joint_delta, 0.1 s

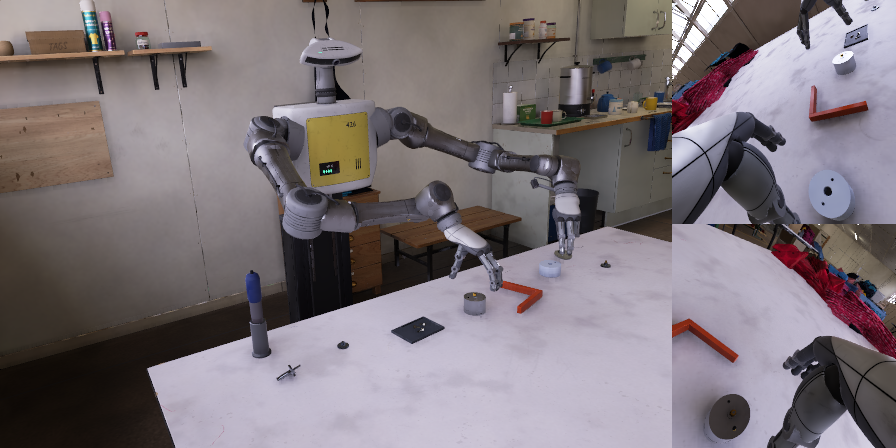R joints 66 21 -79 98 31 -73 77, 630 107 875, 1 0 -100, 94 34 1, 104, tips 9 -10 133, 25 112 135, 6 113 135, -11 113 131. L joints 10 65 -8 101 82 -63 -27, 572 501 868, 0 0 -100, -77 64 0, 104, tips 9 10 133, 26 -111 135, 6 -112 136, -11 -43 72. Torso joints 732. Base. Camera 1575 -760 1427, -85 43 -29, 47 88 -7

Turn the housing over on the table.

R500500500501500500500500t500500500i500500500m500500500r500500500 L464499497552404540575499t500496501i500500500m500500500r501500500 B500500500
